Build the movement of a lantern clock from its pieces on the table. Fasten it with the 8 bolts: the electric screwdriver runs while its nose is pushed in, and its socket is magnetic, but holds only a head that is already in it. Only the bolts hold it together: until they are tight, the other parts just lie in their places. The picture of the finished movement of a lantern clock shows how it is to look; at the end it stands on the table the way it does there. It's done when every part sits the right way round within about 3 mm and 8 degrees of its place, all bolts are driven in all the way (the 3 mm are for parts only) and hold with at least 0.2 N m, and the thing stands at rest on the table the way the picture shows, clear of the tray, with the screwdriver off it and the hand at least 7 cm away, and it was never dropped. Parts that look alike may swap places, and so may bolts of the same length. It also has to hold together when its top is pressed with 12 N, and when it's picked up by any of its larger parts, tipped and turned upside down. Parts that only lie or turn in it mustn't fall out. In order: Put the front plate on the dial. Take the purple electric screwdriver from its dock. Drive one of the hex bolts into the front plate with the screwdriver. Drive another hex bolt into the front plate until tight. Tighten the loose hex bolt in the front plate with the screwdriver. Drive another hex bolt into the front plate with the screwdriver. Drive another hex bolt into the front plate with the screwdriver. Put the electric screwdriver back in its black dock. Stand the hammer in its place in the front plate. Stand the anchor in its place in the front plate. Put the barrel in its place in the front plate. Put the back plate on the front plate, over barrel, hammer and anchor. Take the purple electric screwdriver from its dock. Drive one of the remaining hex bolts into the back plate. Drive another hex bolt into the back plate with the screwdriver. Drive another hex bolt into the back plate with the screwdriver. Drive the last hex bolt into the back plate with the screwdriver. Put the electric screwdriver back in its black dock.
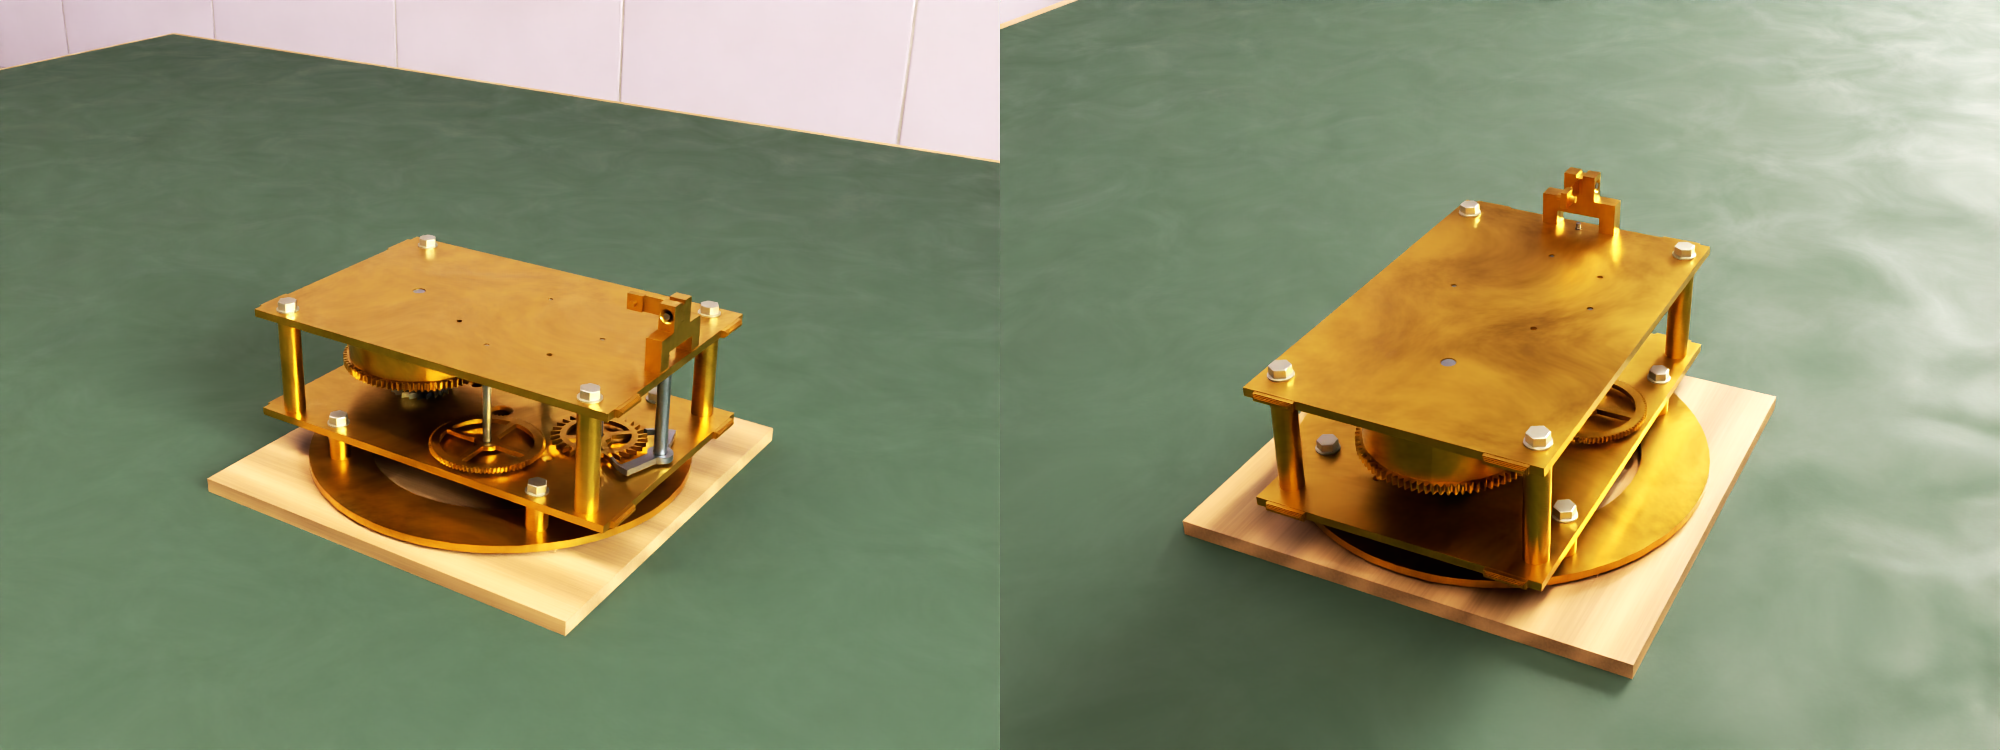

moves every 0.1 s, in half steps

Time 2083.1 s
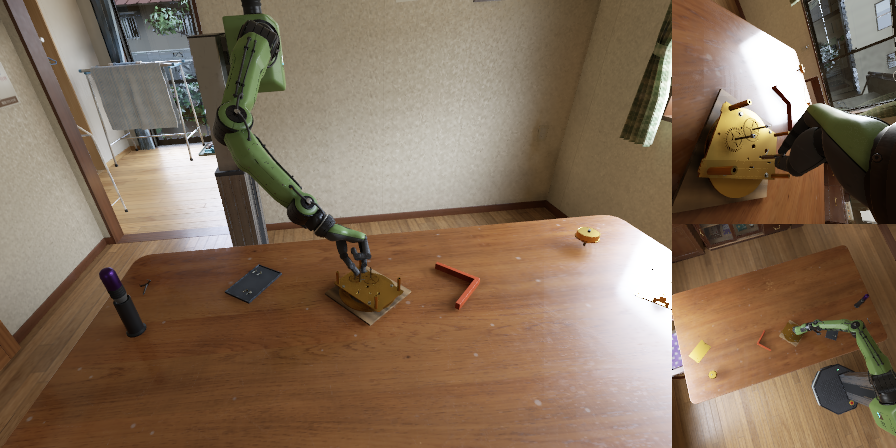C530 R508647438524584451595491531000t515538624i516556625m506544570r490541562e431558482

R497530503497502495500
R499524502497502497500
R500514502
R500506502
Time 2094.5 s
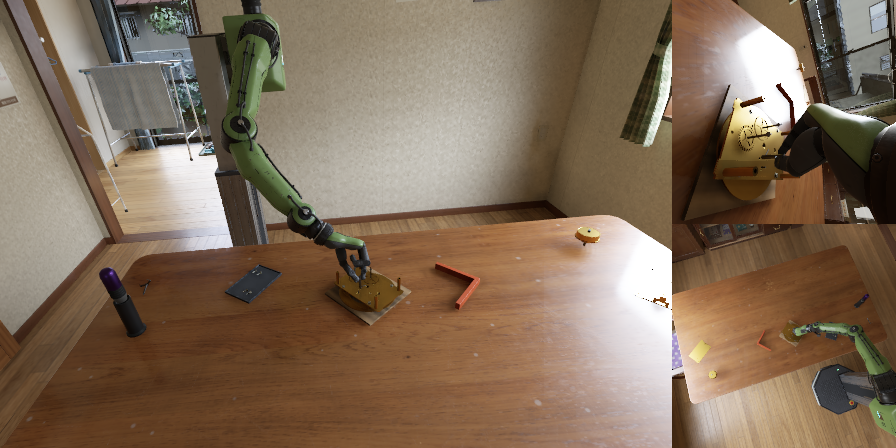C530 R507652438526582449595489530000t515538624i516556625m506544570r490541562e432564486

Rt499502499
hold
hold
Rt500502500
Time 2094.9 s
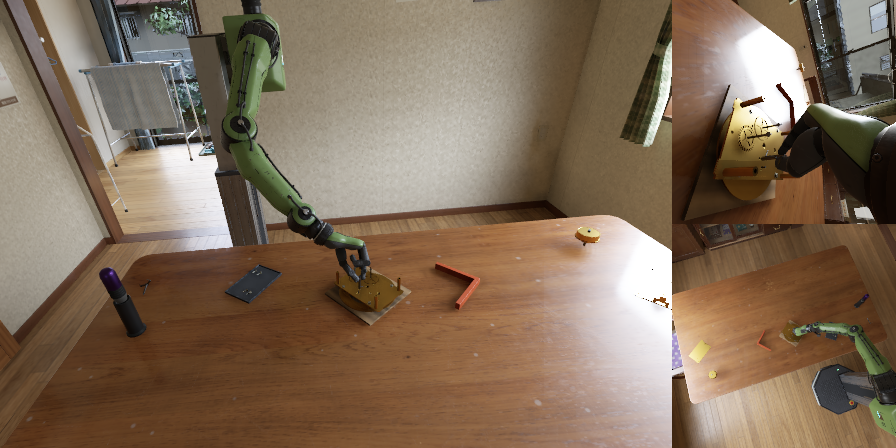C530 R507652438526582449595489530000t514538624i516555625m506544570r490541562e432564486

hold
Rt501503500
hold
hold
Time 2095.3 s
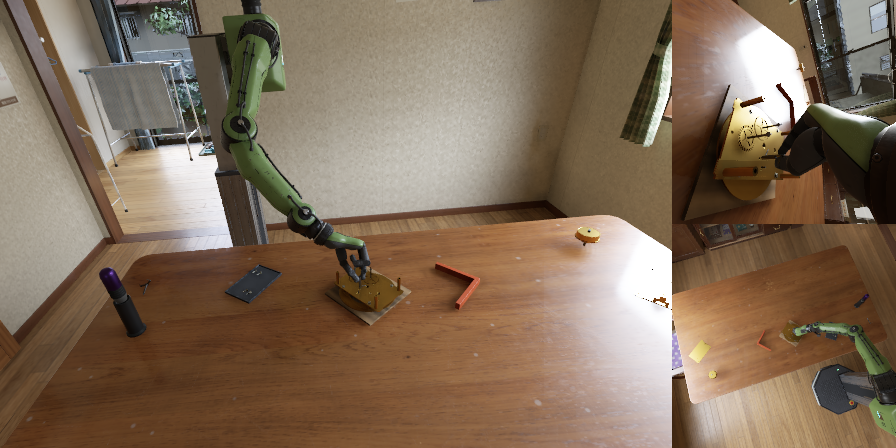C530 R507652438526582449595489530000t515538624i516555625m506544570r490541562e432564486

hold
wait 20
Rt501503499
hold
hold
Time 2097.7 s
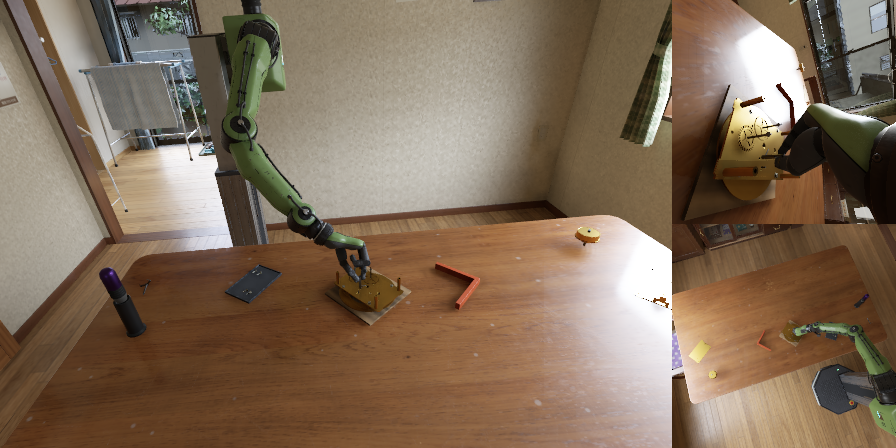C530 R507652438526582449595489530000t515538624i516556625m506544570r490541562e432564486

hold
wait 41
R500498500
hold
R500498498
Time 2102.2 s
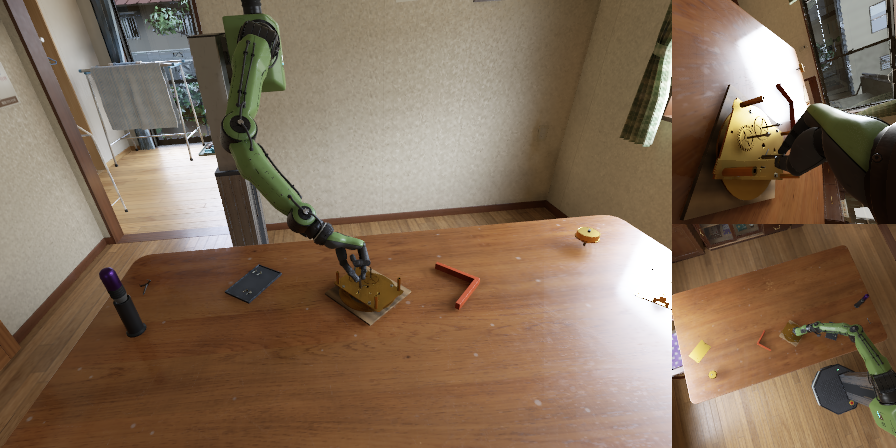C530 R507652438526582449595489530000t515538624i516556625m506544570r490541562e432564486

hold
hold
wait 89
R500498500
R500498498
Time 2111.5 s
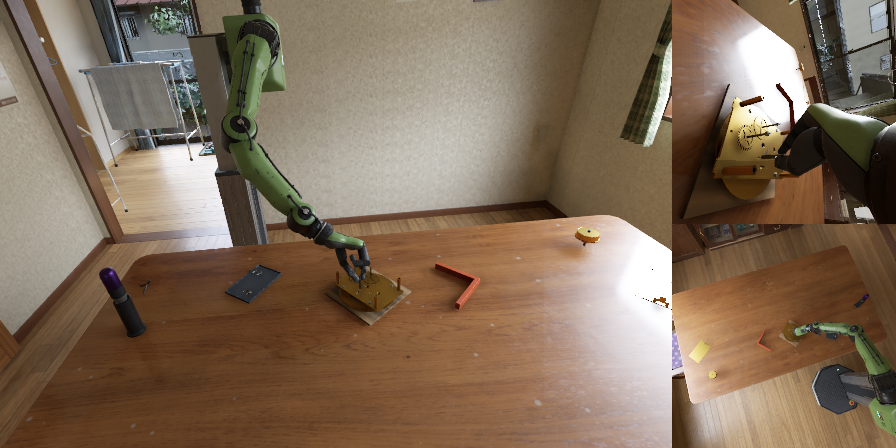C530 R507652438526582449595489530000t515538624i516556625m506544570r490541562e432564486

hold
R500500498
hold
hold
R500500500500500500500
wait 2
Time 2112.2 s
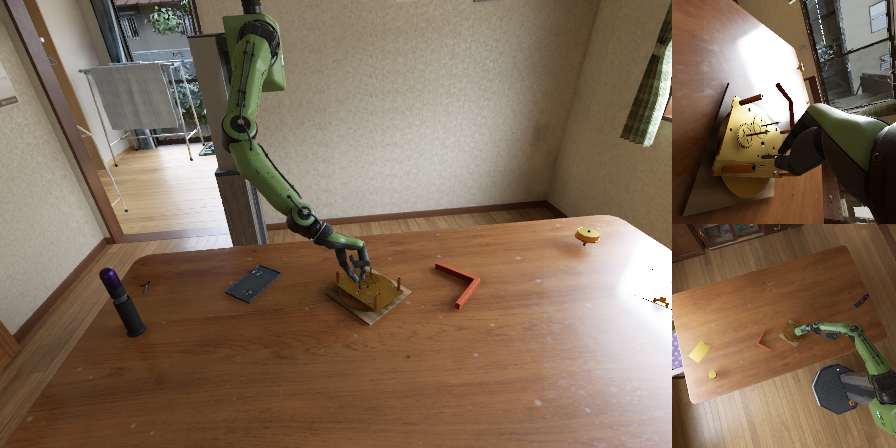C530 R507652438526582448595489530000t515538624i516556625m506544570r490541562e432564486

hold
hold
hold
hold
hold
hold
hold
hold
hold
hold
hold
hold
hold
hold
hold
hold
hold
hold
hold
hold
hold
hold
hold
hold
hold
hold
hold
hold
hold
hold
hold
hold
hold
hold
hold
hold
hold
hold
hold
hold
hold
hold
hold
hold
hold
hold
hold
hold
hold
hold
hold
hold
hold
hold
hold
hold
hold
hold
hold
hold
hold
hold
hold
hold
hold
hold
hold
hold
hold
hold
hold
hold
hold
hold
hold
hold
hold
hold
hold
hold
hold
hold
hold
hold
R500500502
hold
R499502502
R499502502
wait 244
Rt500503499
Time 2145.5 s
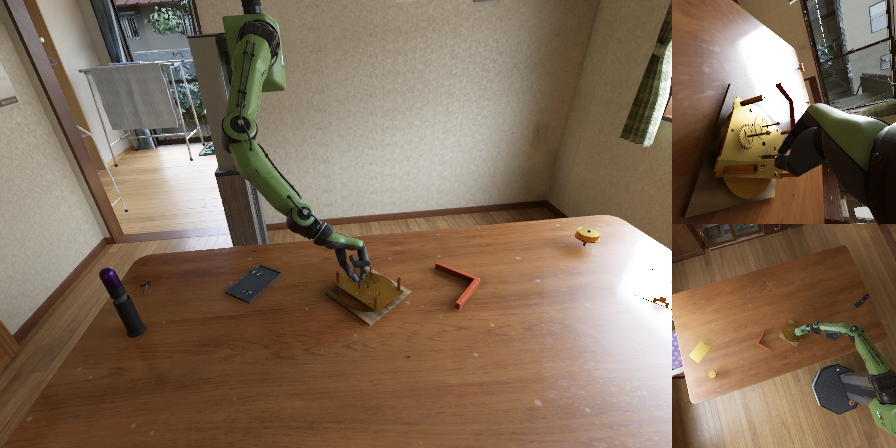C530 R507652438526582449595489530000t515538624i516556625m506544570r490541562e432564486

hold
hold
hold
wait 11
Rt501503499
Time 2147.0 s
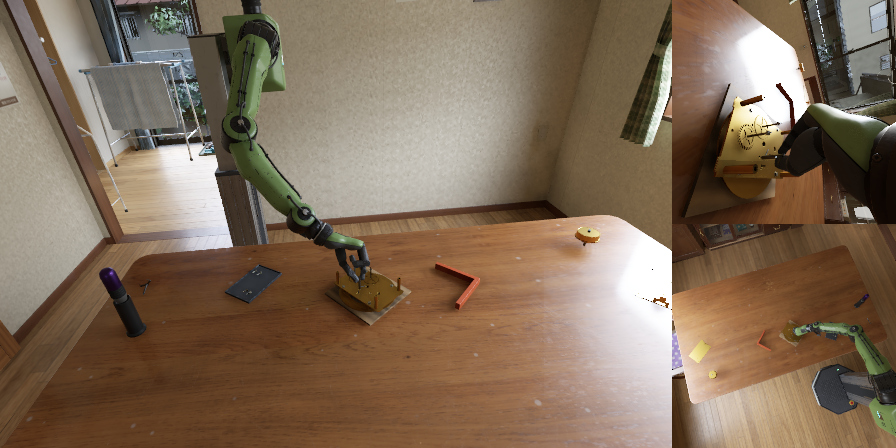C530 R507652438526582449595489530000t515538624i516556625m506544570r490541562e432564486

hold
hold
hold
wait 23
Rt500503499
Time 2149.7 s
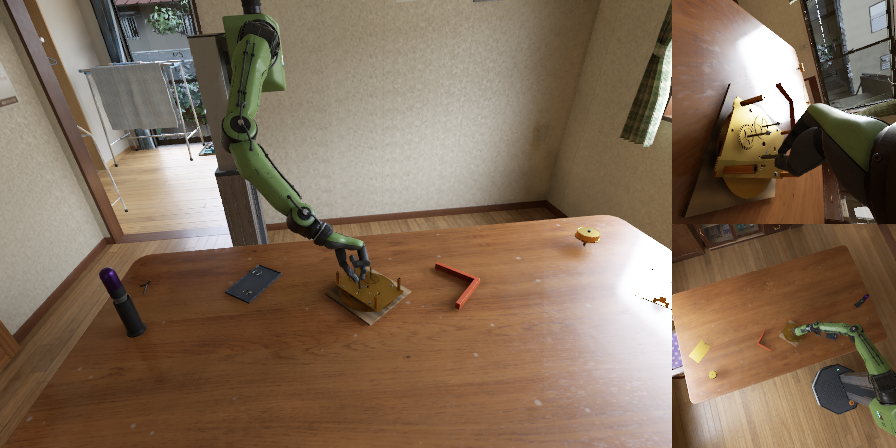C530 R507652438526582449595489530000t515538624i516556625m506544570r490541562e432564486

hold
hold
hold
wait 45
Rt501502500
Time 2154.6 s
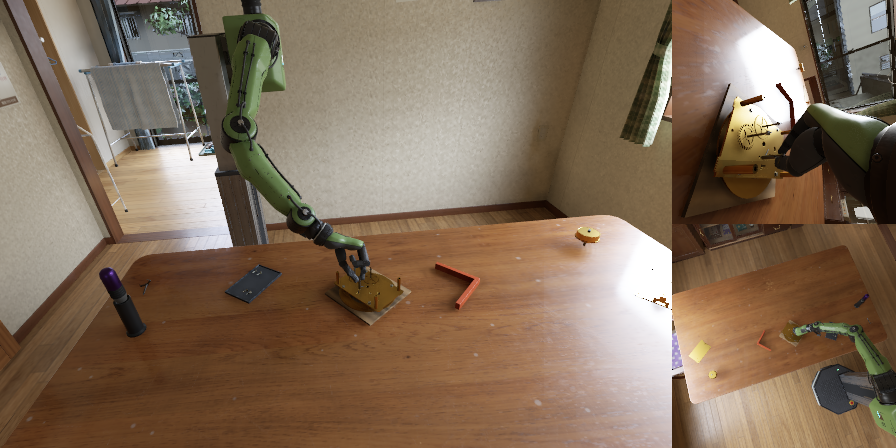C530 R507652438526582449595489530000t515538624i516556625m506544570r490541562e432564486

hold
hold
hold
Rt500503499
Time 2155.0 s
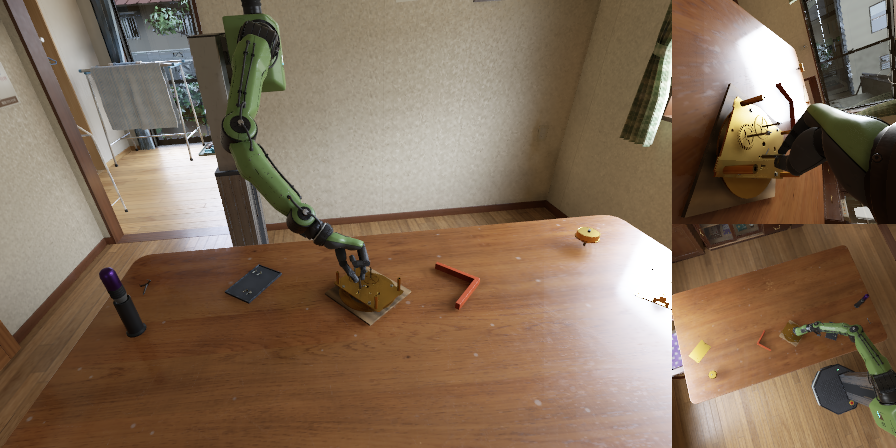C530 R507652438526582449595489530000t515538625i516556625m506544570r490541562e432564486

hold
hold
hold
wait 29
R500502502
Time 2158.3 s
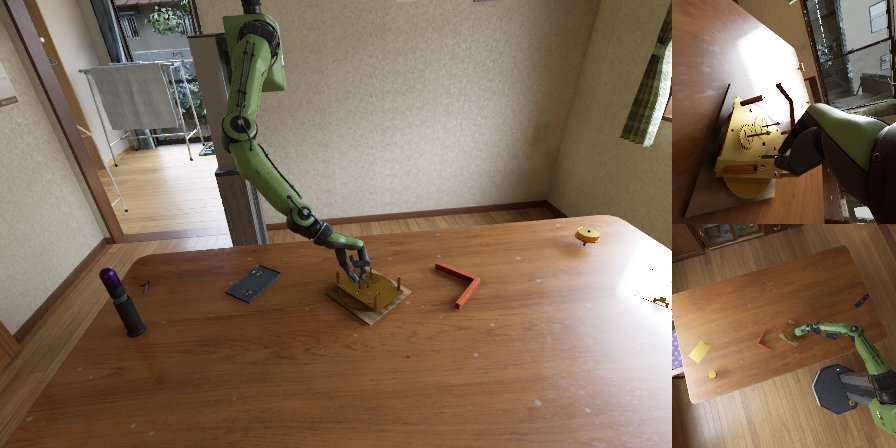C530 R507652438526582449595489530000t515538624i516556625m506544570r490541562e432564486

R499502502
R499502502
R499502502
hold
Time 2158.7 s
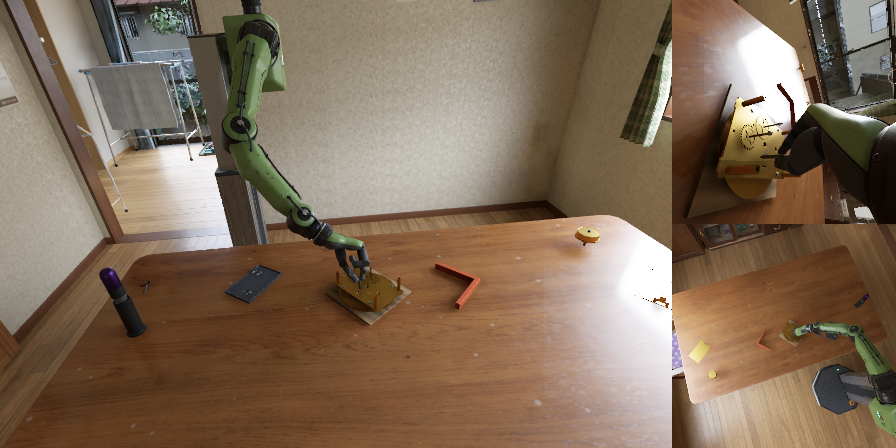C530 R507653438526582449595489530000t515538624i516556625m506544570r490541562e432564487

R500502502
hold
hold
hold
